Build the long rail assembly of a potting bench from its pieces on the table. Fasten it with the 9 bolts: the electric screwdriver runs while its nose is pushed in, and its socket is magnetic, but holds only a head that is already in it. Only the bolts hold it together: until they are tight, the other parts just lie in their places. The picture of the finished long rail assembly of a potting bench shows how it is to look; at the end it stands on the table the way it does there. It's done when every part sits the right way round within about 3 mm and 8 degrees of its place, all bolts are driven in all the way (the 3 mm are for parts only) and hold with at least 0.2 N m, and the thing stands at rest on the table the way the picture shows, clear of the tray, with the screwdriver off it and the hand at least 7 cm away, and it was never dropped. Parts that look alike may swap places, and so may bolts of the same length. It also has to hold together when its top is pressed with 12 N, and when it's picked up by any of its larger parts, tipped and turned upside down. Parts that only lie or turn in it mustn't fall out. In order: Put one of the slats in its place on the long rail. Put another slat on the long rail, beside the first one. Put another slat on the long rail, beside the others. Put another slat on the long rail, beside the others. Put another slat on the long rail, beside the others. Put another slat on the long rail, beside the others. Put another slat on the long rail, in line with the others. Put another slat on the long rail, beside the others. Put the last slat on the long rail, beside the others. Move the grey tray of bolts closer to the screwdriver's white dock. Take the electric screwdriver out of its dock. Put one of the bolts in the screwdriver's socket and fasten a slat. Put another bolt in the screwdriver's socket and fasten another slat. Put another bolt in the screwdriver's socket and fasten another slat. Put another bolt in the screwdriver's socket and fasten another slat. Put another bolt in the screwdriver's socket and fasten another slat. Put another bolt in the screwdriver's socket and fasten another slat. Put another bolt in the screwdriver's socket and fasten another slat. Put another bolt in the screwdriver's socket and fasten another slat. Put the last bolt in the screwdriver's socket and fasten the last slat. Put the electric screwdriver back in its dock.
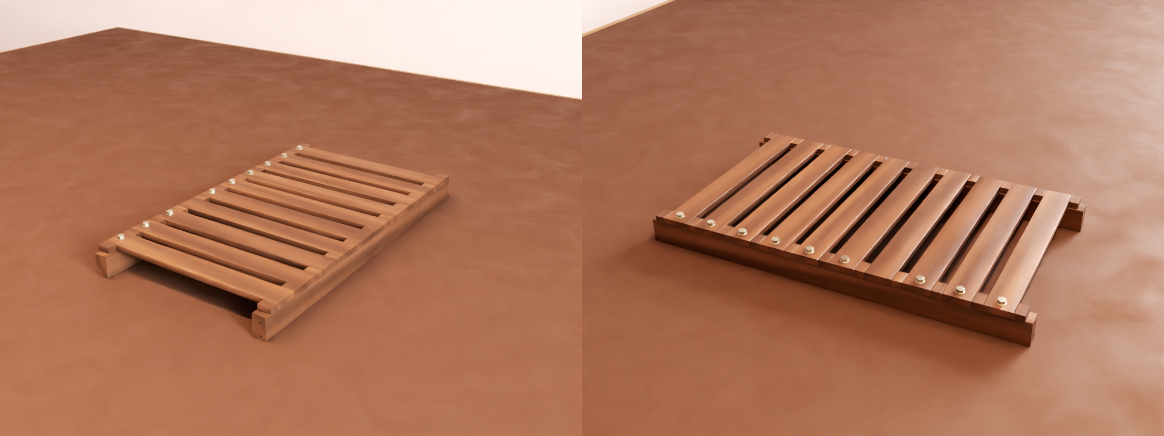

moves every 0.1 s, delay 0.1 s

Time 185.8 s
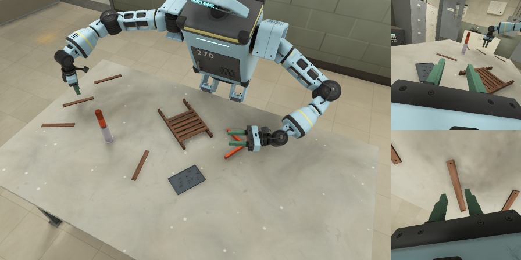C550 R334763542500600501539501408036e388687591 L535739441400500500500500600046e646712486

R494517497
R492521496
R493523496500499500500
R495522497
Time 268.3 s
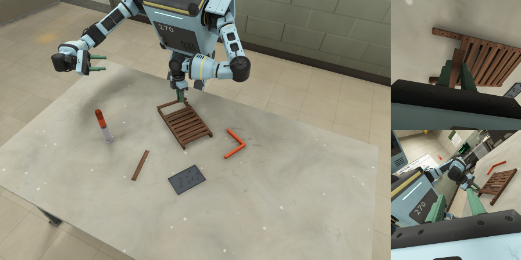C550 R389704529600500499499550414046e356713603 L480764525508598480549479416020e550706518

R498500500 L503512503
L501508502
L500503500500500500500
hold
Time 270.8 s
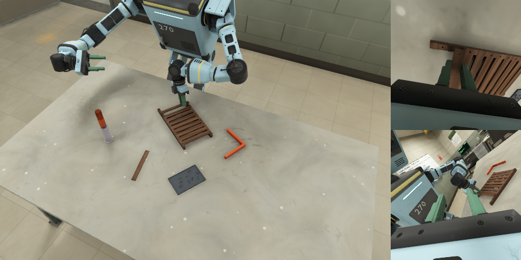C550 R389704529600500499499550414046e356712603 L482772527513597478548474416020e548709519

L499505501
L499503501
L500502502
L500501502501500501500
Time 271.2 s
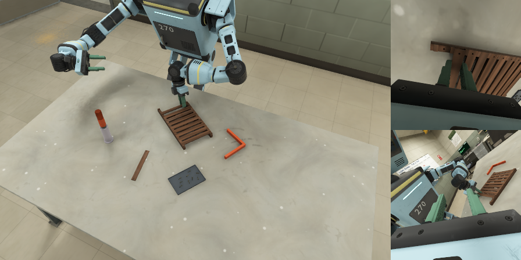C550 R389704529600500499499550414046e356712603 L481774527513597477548474416020e548710519

L499502502502500501500
L499502501503500501500
R499500500 L500502500503500501500
L500501500503500501500
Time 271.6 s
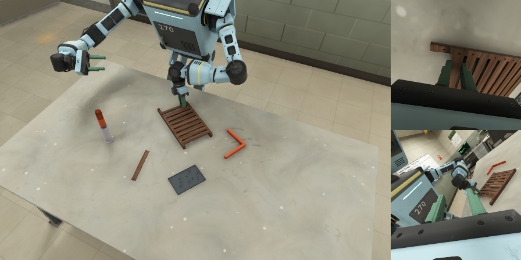C550 R389704529600500499499550414046e356712603 L481774527511597481549478416020e549710519

hold
L500501500
hold
hold
hold
hold
hold
L501501500
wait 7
L501501500500500500514
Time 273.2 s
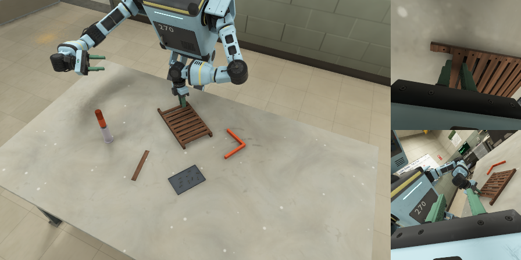C550 R388704529600500499499550414046e356712603 L481774527511598482549479415020e550710519

L501501500500500500507
hold
hold
hold
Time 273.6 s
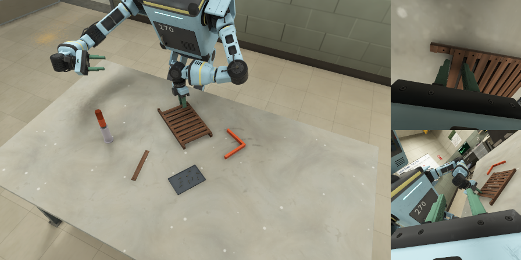C550 R388704529600500499499550414046e356712603 L481775527511598482549479415027e550710520

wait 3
L500498500500500500519
L499494500
L498488500501500501500
L496479499503500502500
L495472497505500503500
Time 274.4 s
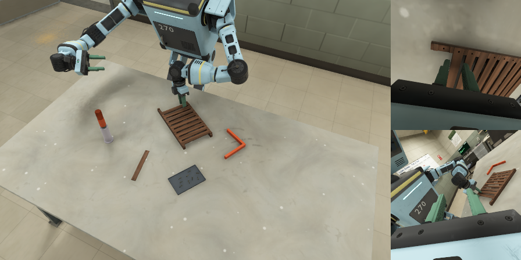C550 R388704529600500499499550414046e356712602 L481771527510598483549481415039e550707519

L495470495506500504500
L496472495506500504500
L497478496505500503500
L498486497503500502500
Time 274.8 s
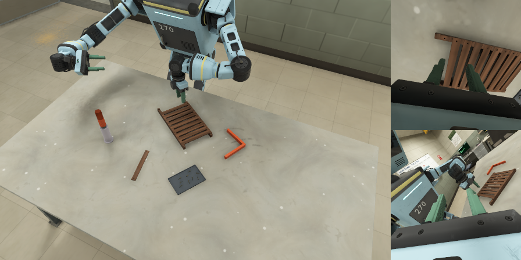C550 R388704529600500499499550414046e356712603 L479760526505599491550489414046e552703518

L499494499
hold
hold
L500500500
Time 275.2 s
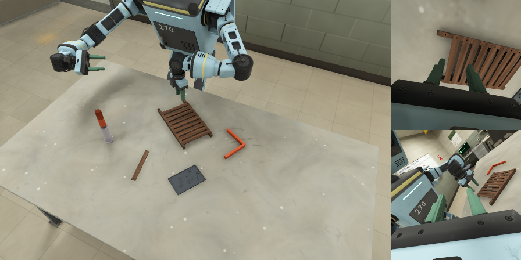C550 R388704529600500499499550414046e356712603 L479756525503600493550493414046e553701518

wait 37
B503500500
B514500500
B530500500
B544500500
B552500500
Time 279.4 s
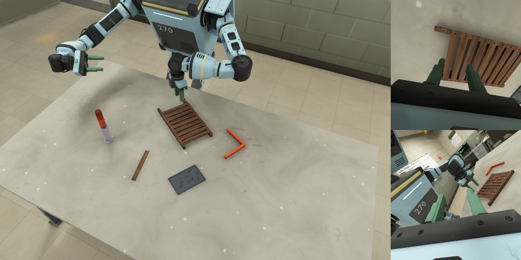C550 R385703522600501499499550413046e351712592 L475755518503600493550492414046e548701507

B553500500
B546500500
B533500500
L501499502500500500500 B517500500
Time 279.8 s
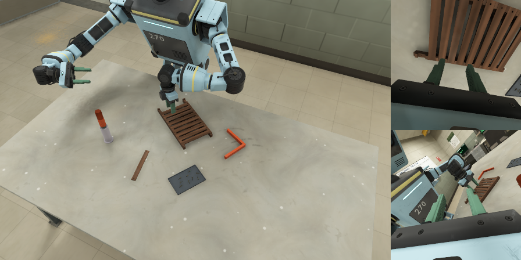C550 R375704501600500499499550414046e342712574 L465756497503600494550493414046e540701489

hold
hold
hold
hold
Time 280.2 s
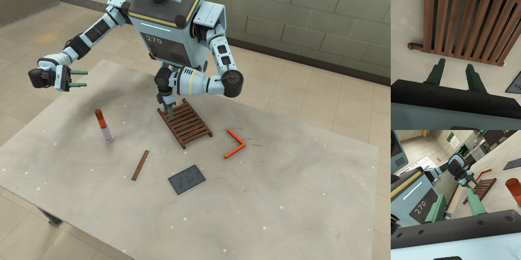C550 R375704500600501499499550413046e342712573 L465756496503600493550493414046e539701488

R499501498
hold
hold
hold
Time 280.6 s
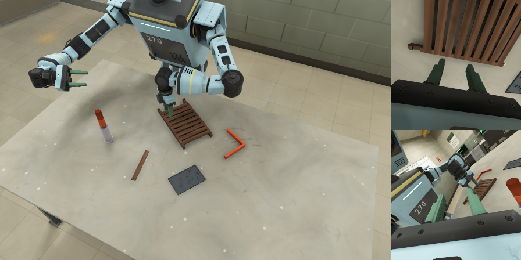C550 R375704500600500499499550414046e342712573 L465756496503600493550493414046e539701488

hold
hold
hold
L499500497500499500500
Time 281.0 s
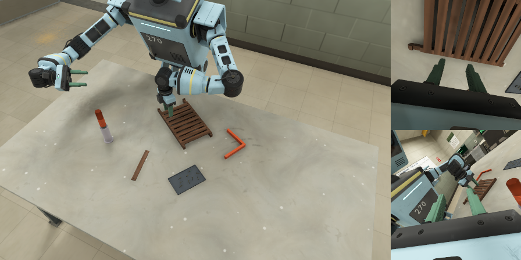C550 R375704499600500499499550414046e342712573 L465756496503600493550493414046e539701488

L496501492500497500500
L491502483500494501500
L486504475501491501500
L482505466501488501500
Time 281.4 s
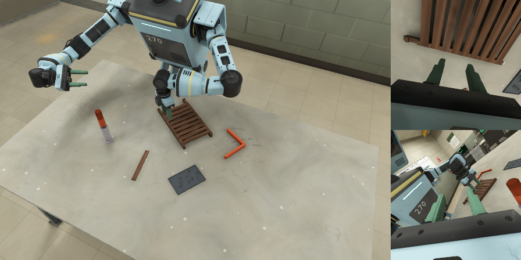C550 R375704500600501499499550414046e342712573 L461757489503600495557494418046e536701488

L478504459500485501500
L476503455500484502500
L476503454501483502500
L476504453501483501500
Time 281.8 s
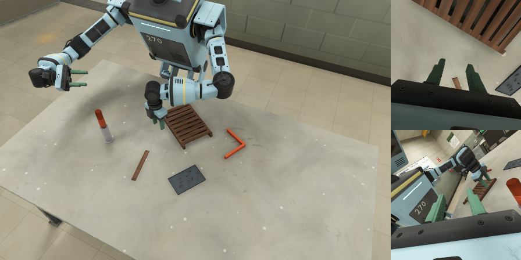C550 R375704500600501499499550414046e342712573 L452759470502600497575496434046e526702486

L476504453500483501500
L477504454500484502500
L478504457500485502500
L479504460500486501500
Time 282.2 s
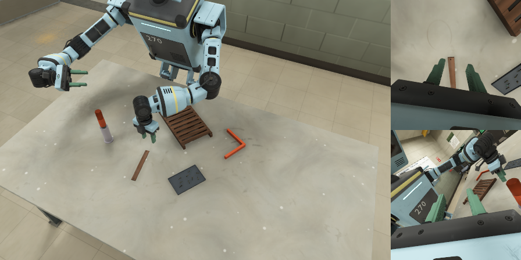C550 R375704499600501499499550414046e342712573 L442761451501600499589499454046e510701486

L481503463500487501500
L484502469500489501500
L488502477499491500500
L492501485499494500500
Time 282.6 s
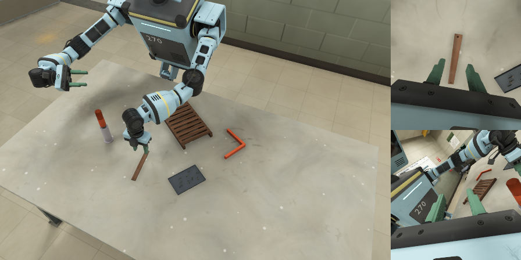C550 R375704499600500499499550414046e342712573 L435762437500600500595500470046e492699488

L496501493
hold
hold
hold
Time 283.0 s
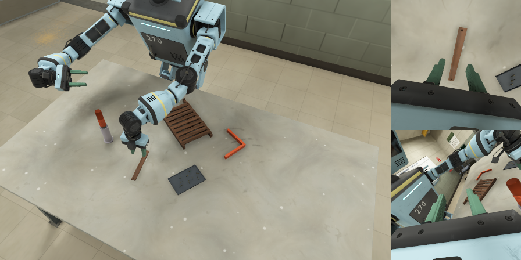C550 R375704500600500499499550414046e342712573 L434762436500600500596500472046e488698490

hold
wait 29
L500500499500500500490
L500502500
L501505502
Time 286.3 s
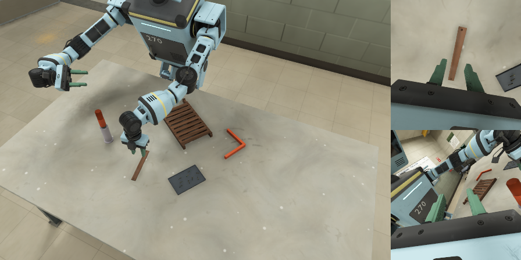C550 R375704500600500499499550414046e342712573 L434762436500600500596500472036e488698490

L502511503500499500500
L503515504
L503519506500499500500
L503521506
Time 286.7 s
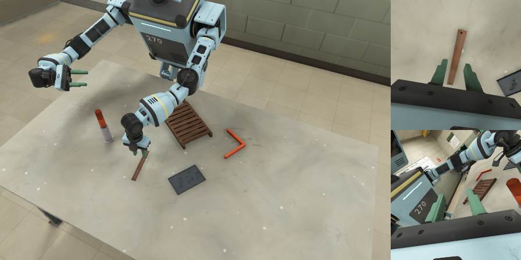C550 R375704500600500499499550414046e342712573 L435767437500600500596500473036e490700490

L502522505500499500500
L502520502
L500516501
L499513501
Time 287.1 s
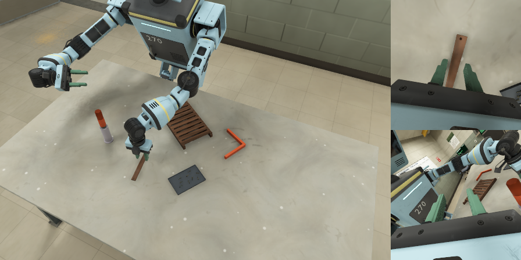C550 R375704499600500499499550414046e342712573 L436777439500600500597500474036e490706491

L500509500
L501506500
L500503500
hold
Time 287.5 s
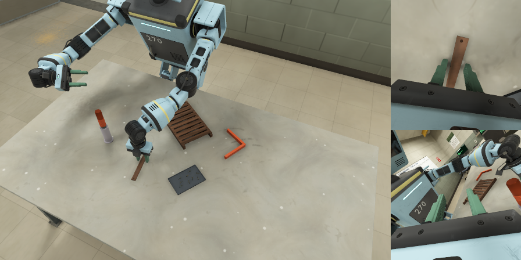C550 R375704500600500499499550414046e342712573 L436780439500600500597500474036e489707492

hold
L500500500500500500464
hold
hold
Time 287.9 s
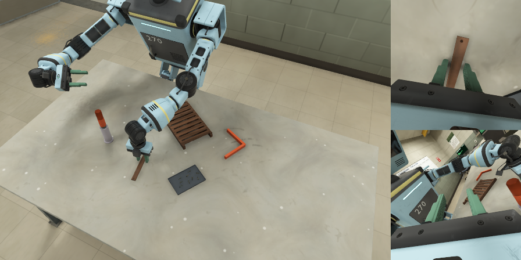C550 R375704500600500499499550414046e342712573 L436780439500600500596500474020e488707492

hold
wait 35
R500500500500500500503 L500499500
R501500501499500500500 L500495500
R503500501497500500500 L500489500500499500500
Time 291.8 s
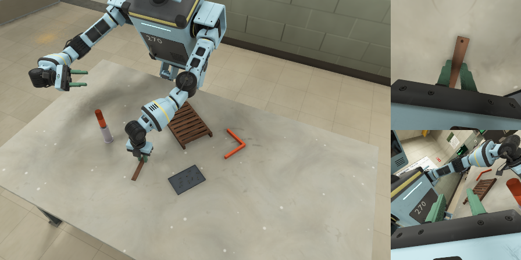C550 R375704500600500499499550413049e342712573 L436780439500600500596500474020e489706492

R505501502496500500495 L501483501500497501500
R506501503495500500500 L502478503501494502500
R507501504493500500500 L503477507501487505500
R508501505492500500500 L505479512502480507500
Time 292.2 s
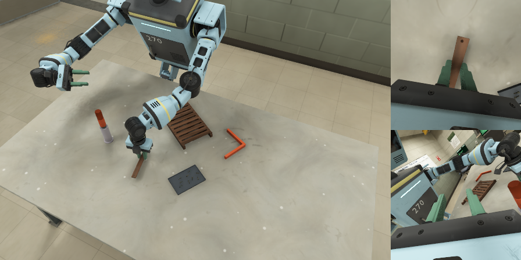C550 R377704501600500499499544410044e342715575 L436772440498600500598502481020e497704488

R509501504492500500500 L507484516504472510500
R509500504492500500500 L507486519505467512500
R509501504492500500500 L508489520507464512500
R509501505492500500500 L509490521509464512500
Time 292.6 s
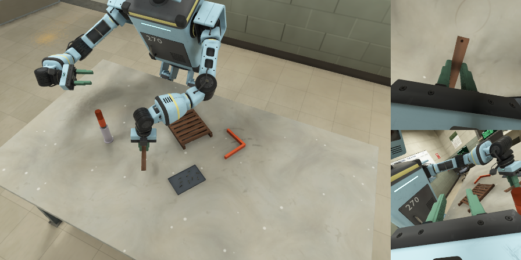C550 R381704503600500499499533405044e342718578 L439764447482598500595517524020e517707487

R508501505492500500500 L509490521511464513500
R508500504492500500500 L509489521512464513500
R508500504492500500500 L508489521514465513500
R509500504492500500500 L506489521516466513500
